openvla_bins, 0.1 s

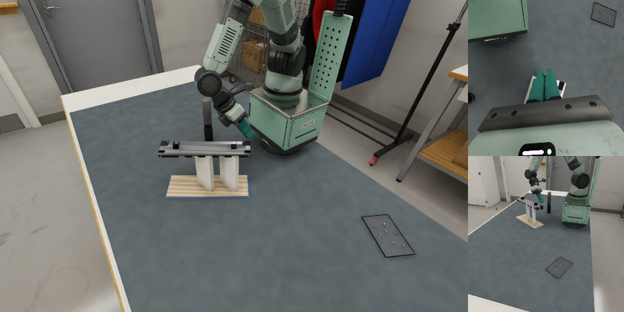R 48 -77 856, 55 62 55, 44 35 -83, 6. Camera 1482, 0 -76 -65

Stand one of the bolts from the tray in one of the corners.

128 128 127 131 149 133 0
